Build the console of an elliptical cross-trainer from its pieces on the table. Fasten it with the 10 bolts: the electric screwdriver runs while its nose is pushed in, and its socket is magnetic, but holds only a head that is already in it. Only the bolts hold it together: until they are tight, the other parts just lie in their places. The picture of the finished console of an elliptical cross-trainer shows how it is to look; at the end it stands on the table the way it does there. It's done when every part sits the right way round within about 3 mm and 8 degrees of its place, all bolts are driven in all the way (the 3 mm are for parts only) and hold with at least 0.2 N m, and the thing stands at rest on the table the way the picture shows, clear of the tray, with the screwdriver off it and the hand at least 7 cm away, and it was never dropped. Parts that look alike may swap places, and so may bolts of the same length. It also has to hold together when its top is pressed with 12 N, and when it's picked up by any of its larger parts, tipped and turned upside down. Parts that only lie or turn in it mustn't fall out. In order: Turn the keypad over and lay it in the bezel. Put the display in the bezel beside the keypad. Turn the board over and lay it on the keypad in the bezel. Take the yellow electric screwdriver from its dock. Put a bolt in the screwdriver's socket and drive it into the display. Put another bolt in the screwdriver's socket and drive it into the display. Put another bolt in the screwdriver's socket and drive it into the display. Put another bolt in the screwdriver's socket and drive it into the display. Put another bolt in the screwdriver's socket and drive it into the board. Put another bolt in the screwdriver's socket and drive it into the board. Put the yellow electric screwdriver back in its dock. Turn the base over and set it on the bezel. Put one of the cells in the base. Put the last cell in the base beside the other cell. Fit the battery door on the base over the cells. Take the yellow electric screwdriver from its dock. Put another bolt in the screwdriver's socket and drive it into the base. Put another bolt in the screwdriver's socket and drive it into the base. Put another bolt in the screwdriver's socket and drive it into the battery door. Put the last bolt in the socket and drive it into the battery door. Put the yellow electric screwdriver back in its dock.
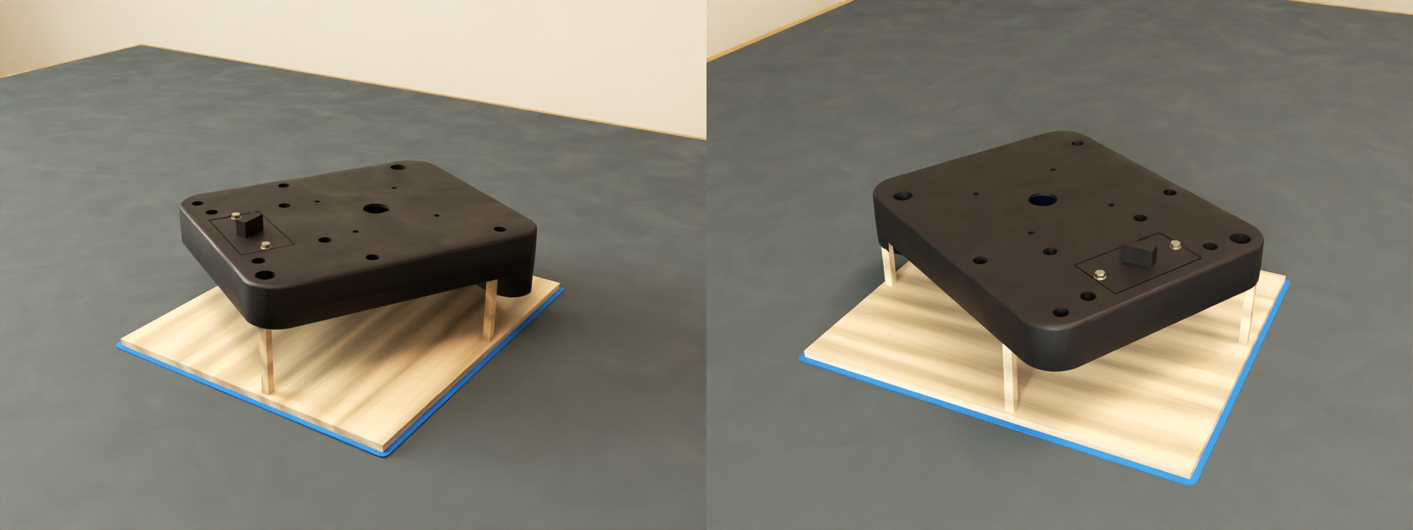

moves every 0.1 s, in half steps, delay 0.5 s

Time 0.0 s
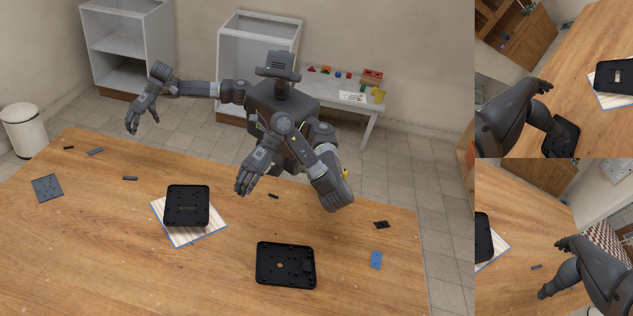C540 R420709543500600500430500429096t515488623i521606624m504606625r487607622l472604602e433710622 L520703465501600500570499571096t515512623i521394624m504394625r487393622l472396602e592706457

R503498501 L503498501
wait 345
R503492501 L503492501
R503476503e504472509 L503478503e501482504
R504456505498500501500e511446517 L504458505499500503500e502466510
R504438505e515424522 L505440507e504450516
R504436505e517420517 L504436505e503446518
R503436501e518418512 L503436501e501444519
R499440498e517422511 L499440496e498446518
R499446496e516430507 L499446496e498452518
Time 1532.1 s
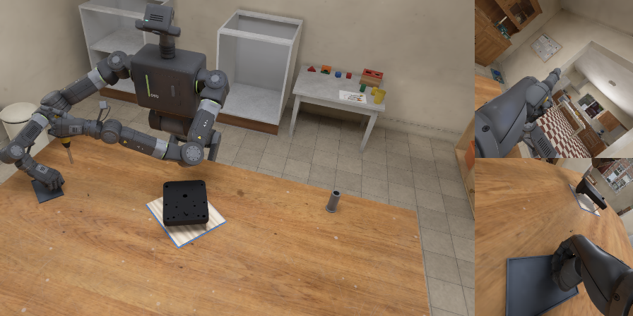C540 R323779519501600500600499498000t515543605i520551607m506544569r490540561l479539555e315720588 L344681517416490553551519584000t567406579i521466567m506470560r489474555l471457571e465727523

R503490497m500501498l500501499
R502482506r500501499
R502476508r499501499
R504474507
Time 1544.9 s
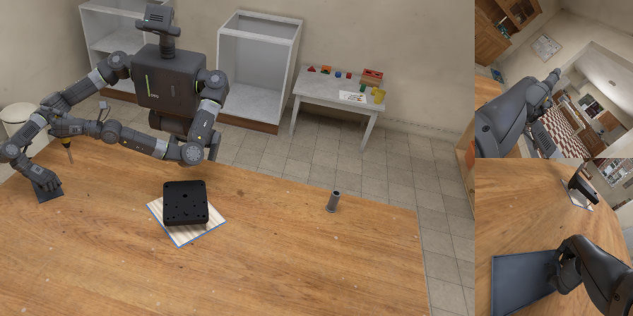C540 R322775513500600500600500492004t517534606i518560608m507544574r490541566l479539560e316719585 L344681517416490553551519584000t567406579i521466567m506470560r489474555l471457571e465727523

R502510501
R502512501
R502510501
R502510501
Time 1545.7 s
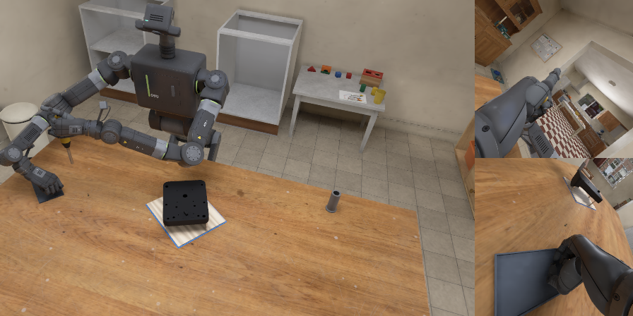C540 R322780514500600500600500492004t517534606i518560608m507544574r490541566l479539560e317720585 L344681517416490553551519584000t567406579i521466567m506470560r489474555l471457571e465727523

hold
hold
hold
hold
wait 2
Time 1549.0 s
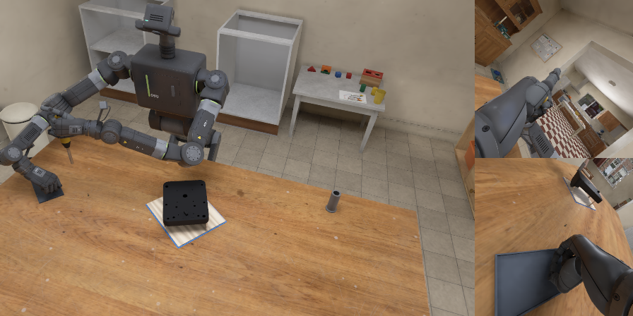C540 R322779514500600500600500492000t518539606i519551608m507544563r490541557l479540552e316720585 L344681517416490553551519584000t567406579i521466567m506470560r489474555l471457571e465727523

R507464502498498499500i505480484l500500499
R513452502493496496500 L504494501
R525452507481490493500 L504492501
R541458513471482487500 L503492503
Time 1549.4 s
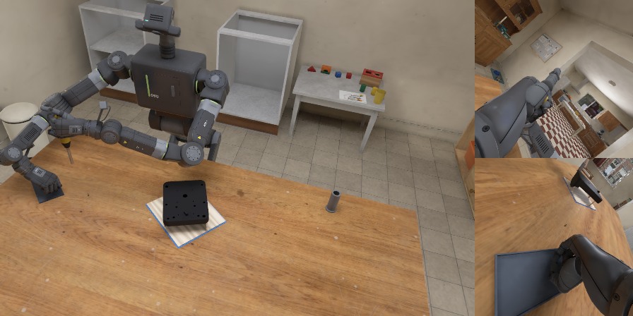C540 R322779514500600500600500492000t518539606i519551608m507544564r490542557l478541552e316720585 L344681517416490553551519584000t567406579i521466567m506470560r489474555l471457571e465727523

R553466518461476482500m500501500 L501492504
R557468519457472479500 L501492504
R557468519452470478500 L502492501
R559468516452470479500 L504490501
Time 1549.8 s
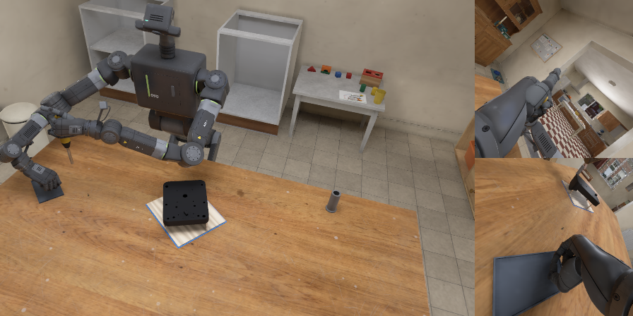C540 R323772514501600497600499494000t517539607i519551608m507544563r490543556l478541551e314719588 L344681517416490553551519584000t567406579i521466567m506470560r489474555l471457571e465727523

R559468516452470478500 L504490501
R559468516452470478500e500516537 L502490501
R561468516452470478500
R562470513452470478500
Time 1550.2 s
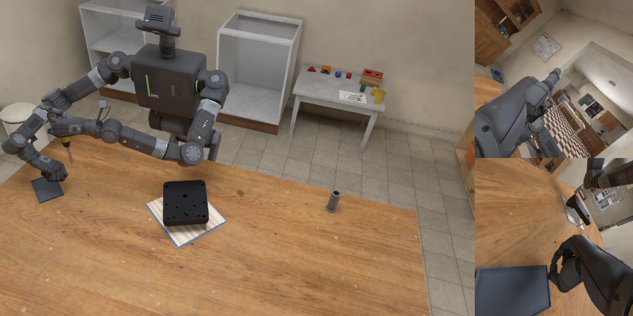C540 R333766516514595473599488512000t517539607i519551608m507545563r490543556l478541551e311722599 L343681517416490553551519584000t567406579i521466567m506470560r489474555l471457571e465727523

R564472511452470478500 L504498501
R562474511452470478500 L504500501
R562474511452472478500 L504502501
R564472511452470478500 L503502503
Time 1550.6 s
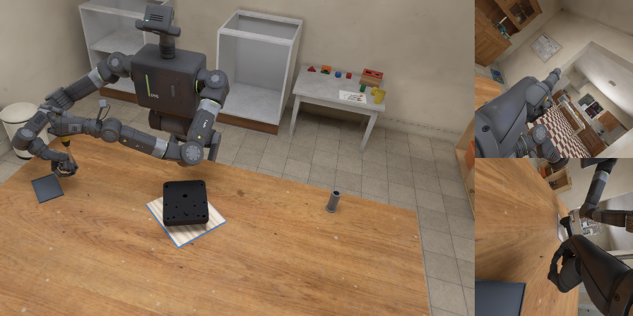C540 R345759518535579449592483536000t517539607i519551608m507545563r490543556l478541551e311725607 L343679517416490553551519584000t567406579i521466567m506470560r489474555l471457571e465726523

R562470507455472480500
R559472504457474481500 L502500501
R557478496467480487500e524524476 L502500501
R558484483479486492500
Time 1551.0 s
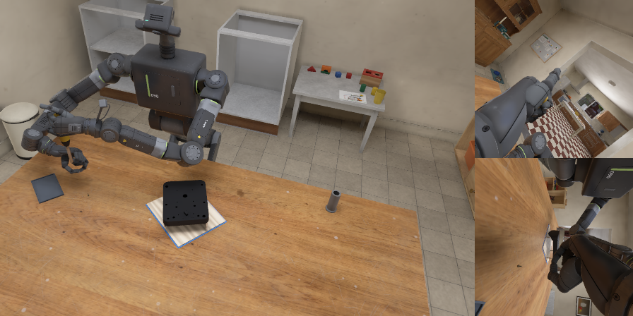C540 R358754519556554436580486558000t517539607i519551608m507545563r490543556l478541551e315732609 L344680517416490553551519584000t567406579i521466567m506470560r489474555l471457571e465726523

R550486477491492496500 L503500503
R539490478
R523494487
hold
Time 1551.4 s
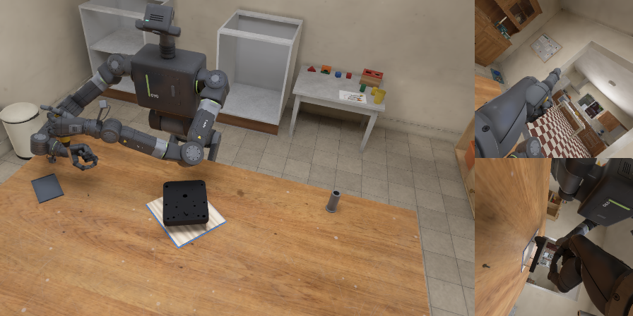C540 R370747520572526436567497574000t517539607i519551608m507545563r490543556l478541551e321738607 L344681517416490553551519584000t567406579i521466567m506470560r489474555l471457571e465727523

hold
L502498501
L502498501
hold
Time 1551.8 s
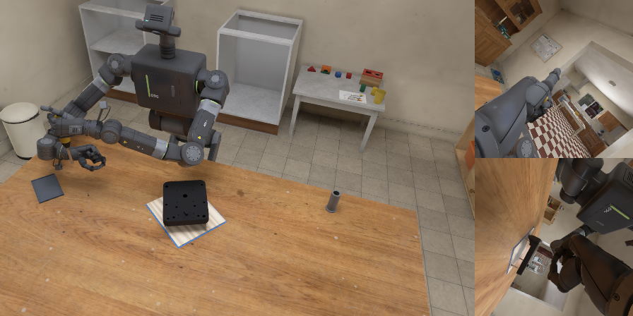C540 R378745516576520438563500578000t517539607i519551608m507545563r490543556l478541551e324740601 L344681517416490553551519584000t567406579i521466567m506470560r489474555l471457571e465727523

hold
hold
hold
hold
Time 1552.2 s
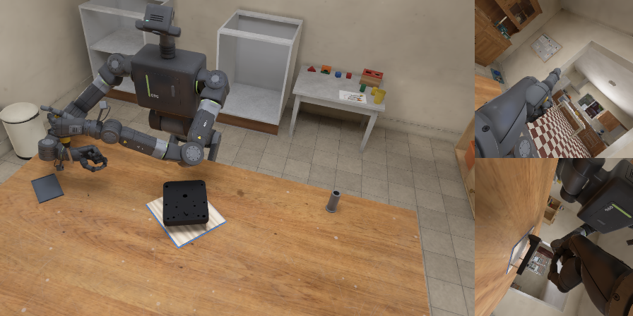C540 R379745516576520438563500578000t517539607i519551608m507545563r490543556l478541551e324740601 L343681517416490553551519584000t567406579i521466567m506470560r489474555l471457571e465727523

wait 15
Ri505480483
hold
hold
hold
hold
hold
hold
L512498507499498498500
L526502511499496498500
R502498501 L545506518498492501500
L559510523498490501500
L567512524500488500500
L569512524499488498500
L562510521498490499500
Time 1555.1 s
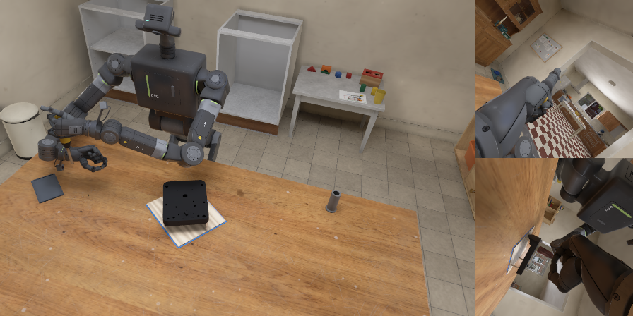C540 R379745516576520438563500578000t517539607i519551608m507545563r490543556l478541551e324740601 L344682517416490553550519584000t567406579i521466567m506470560r489474555l471457571e466730525

L552508520498492501500
L538508516500494500500
L526510511
L514506506
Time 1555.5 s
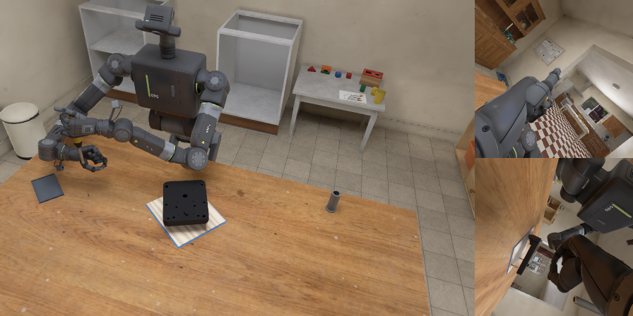C540 R379745516576520438563500578000t517539607i519551608m507545563r490543556l478541551e324740601 L355684521412490547544519588000t567406579i521466567m506470560r489474555l471457571e471743534

hold
L503496503498500501500
L502496501
hold
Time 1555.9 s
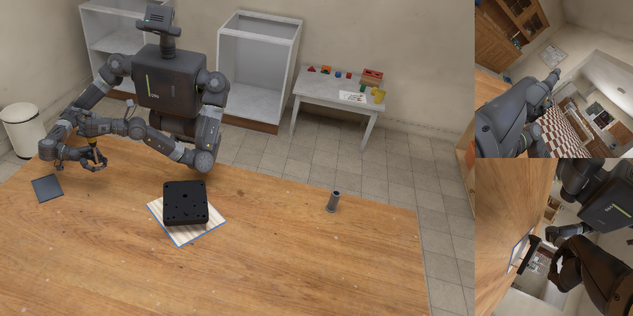C540 R379745516576520438563500578000t517539607i519551608m507545563r490543556l478541551e324740601 L364687524410490542539519590000t567406579i521466567m506470560r489474555l471457571e475749540

hold
L503496503499500498500
hold
hold
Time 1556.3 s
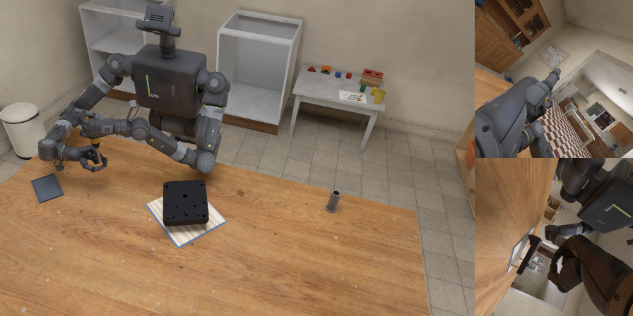C540 R379745516576520438563500578000t517539607i519551608m507545563r490543556l478541551e324740601 L365687524410490541539519590000t567406579i521466567m506470560r489474555l471457571e476749541

hold
hold
hold
hold
hold
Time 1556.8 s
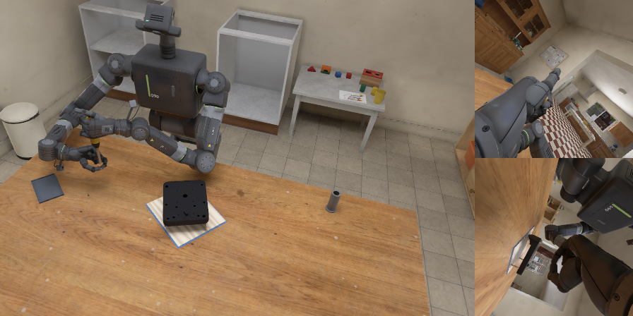C540 R379745516576520438563500578000t517539607i519551608m507545563r490543556l478541551e324740601 L365687524409490541539519590000t567406579i521466567m506470560r489474555l471457571e476749541

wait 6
R502492501
R502486501
R502480501
R503482503
R503484503
R503488503
R502490501
R502492501
R502492501
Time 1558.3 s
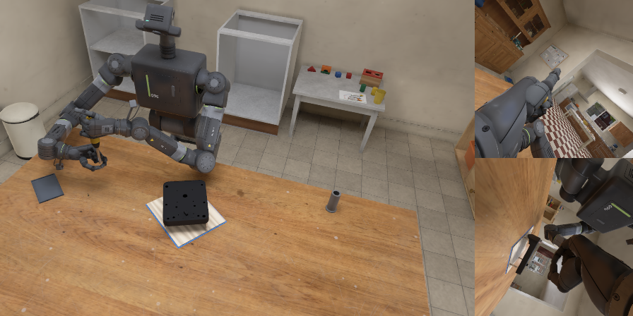C540 R379743516576520438563500578000t517539607i519551608m507545563r490543556l478541551e324739601 L365687524410490541539519590000t567406579i521466567m506470560r489474555l471457571e476749541

R502492501
hold
hold
R502496501
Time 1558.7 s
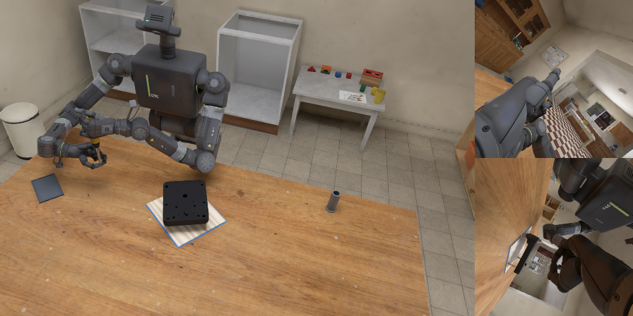C540 R379741516576520438563500578000t517539607i519551608m507545563r490543556l478541551e323739601 L365687524410490541539519590000t567406579i521466567m506470560r489474555l471457571e476749541

R502494501
hold
hold
hold
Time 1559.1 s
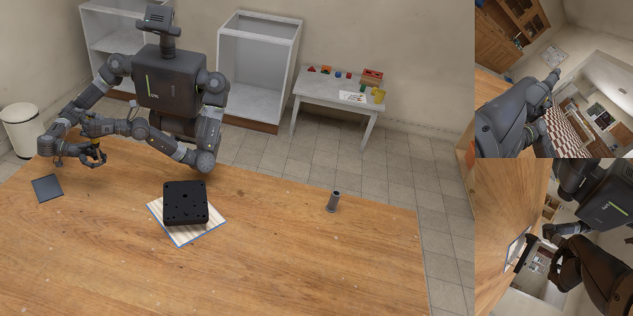C540 R379741516576520438563500578000t518539607i519551608m507545563r490543556l478541551e323739600 L365687524410490541539519590000t567406579i521466567m506470560r489474555l471457571e476749541

R502496501
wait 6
R502496501
R504496501498494501500
R504496501498490501500
R502496501500486500500t502520486
R501494502
R501494504500500500500
R501494504501510502500e491496519 L502498501
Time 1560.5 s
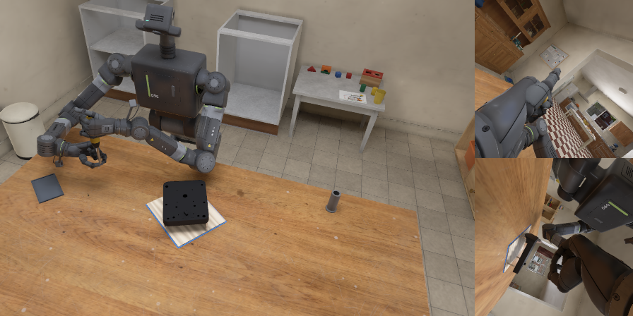C540 R379740516576520438563500578000t518539607i519551608m507545563r490543556l478541551e323739600 L365687524409490541539519590000t567406579i521466567m506470560r489474555l471457571e476749540

R501496504501518502500
R501496502500522500500
R501496502500520500500
R502496499
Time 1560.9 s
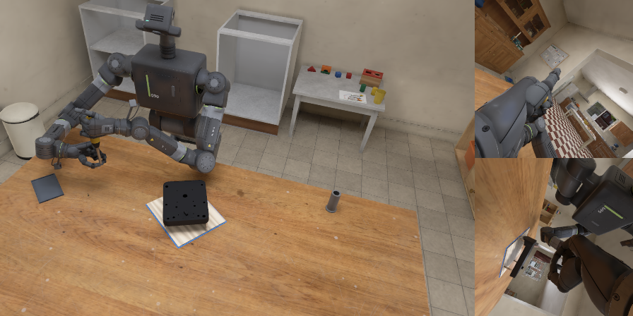C540 R379740516580519444557500582000t518539607i519551608m507545563r490543556l478541551e324739597 L365687524409490541539519590000t567406579i521466567m506470560r489474555l471457571e476749540

R502494499498500501500
R504496499498492501500
R502496499500488500500
R502496501500490500500
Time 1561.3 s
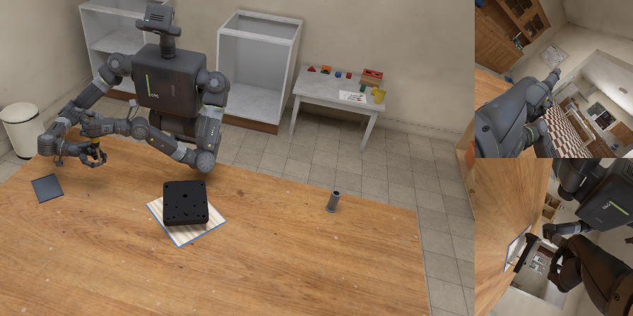C540 R379740516573520435566500575000t518539607i519551608m507545563r490543556l478541551e323739604 L365687524409490541539519590000t567406579i521466567m506470560r489474555l471457571e476749540

R501496502500494500500
hold
hold
hold
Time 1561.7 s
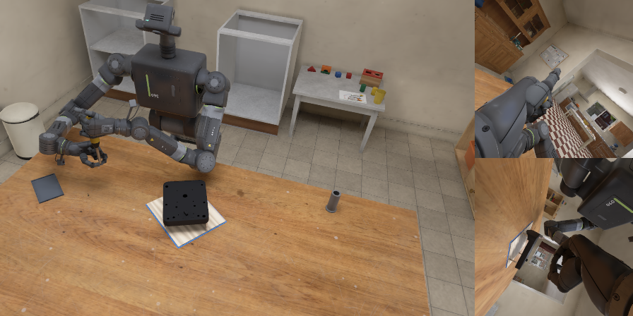C540 R379740516573519435566500575000t518539607i519551608m507545563r490543556l478541551e323739602 L365687524409490541539520590000t567406579i521466567m506470560r489474555l471457571e476749540

hold
hold
hold
hold
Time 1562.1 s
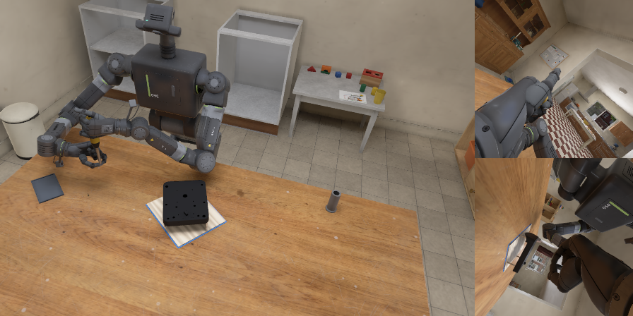C540 R379740516576519438564500577000t518539607i519551608m507545563r490543556l478541551e323739601 L365687524409490541539520590000t567406579i521466567m506470560r489474555l471457571e476749540

R503498503
R503500503
hold
R502502501
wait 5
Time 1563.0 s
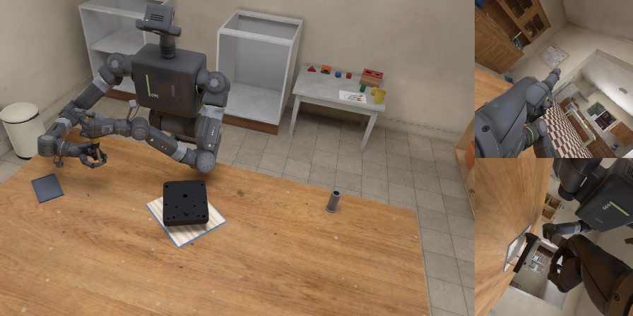C540 R379741516576519438564500577000t518539607i519551608m507545563r490543556l478541551e323739601 L365688524409490541539519590000t567406579i521466567m506470560r489474555l471457571e476749541

hold
R502496501501498502500
R502494501501492502500
R502492501500486500500
R501494502500482500500
R501496502500482500500
R501496502500488500500
